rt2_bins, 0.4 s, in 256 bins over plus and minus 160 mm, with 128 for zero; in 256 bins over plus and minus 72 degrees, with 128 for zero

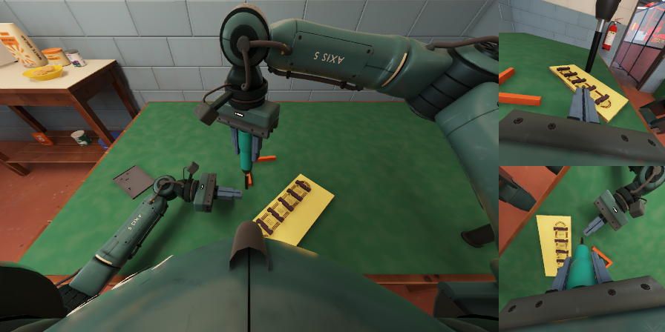R 384 5 259, 0 1 -100, 50 87 1, 35. L 384 33 81, 0 -99 -16, -100 0 1, 2. Base. Head 0 48. Camera 108 0 516, 67 0 -74, 0 -100 0

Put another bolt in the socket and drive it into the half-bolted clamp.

0 128 128 128 128 128 128 253 128 116 126 128 128 128 247 128 128 128 128 128
